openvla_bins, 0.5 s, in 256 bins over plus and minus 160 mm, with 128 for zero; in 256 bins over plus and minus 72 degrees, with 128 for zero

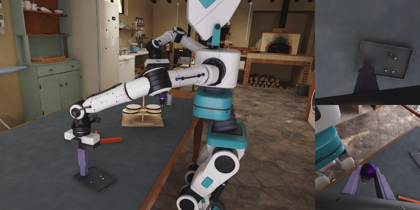R 31 -84 1189, 23 93 -29, -90 9 -42, 35. L -290 264 909, -4 96 29, 94 14 -31, 0. Base. Camera 1311, 4 -96 -29

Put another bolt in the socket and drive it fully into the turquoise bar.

128 128 128 128 128 128 50 124 126 116 127 128 128 26 128 128 128
